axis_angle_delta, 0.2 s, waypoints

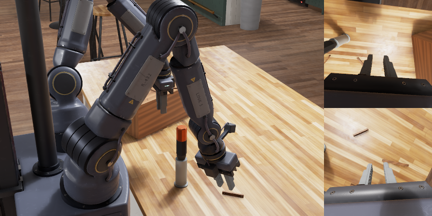R 438 -169 907, 37 8 -93, 51 -85 13, 26. L 393 232 972, 1 0 -100, 0 100 0, 26. Base. Camera -103 -1123 1673, 31 84 -44, 94 -35 -1

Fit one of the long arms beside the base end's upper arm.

right position: 1.8 -3.3 -3.1; rotation: 0.45 -0.37 -0.81 11.1
left position: 0.0 -0.1 0.0; rotation: 0.99 0.13 -0.04 0.1
